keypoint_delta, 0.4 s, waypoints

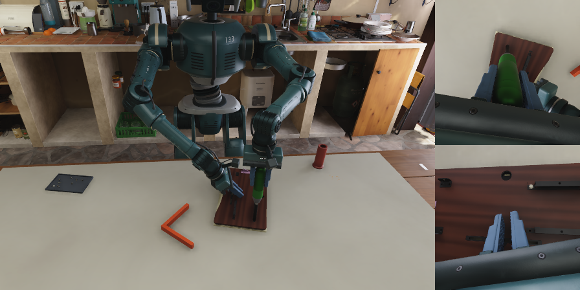R 98 752 818, 65 76 6, 10 -1 -100, 12. L 143 595 697, 0 100 -1, -99 0 11, 33. Base. Camera 1543, 1 55 83, 100 -2 0

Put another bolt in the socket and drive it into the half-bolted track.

R500500500 L500507499532499498468499506 B500500500
